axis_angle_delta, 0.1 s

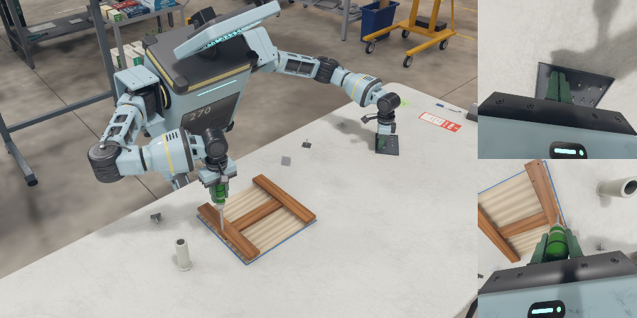R 450 -215 187, 0 0 -100, -12 -99 0, 31. L 477 596 15, 0 0 -100, -60 80 0, 2. Base. Camera 1340 -779 1122, -65 47 -60, 61 79 -4

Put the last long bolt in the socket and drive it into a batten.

right position: 0.0 0.0 -0.3; gripper: 0.0
left position: 0.0 0.0 0.0; gripper: 0.0
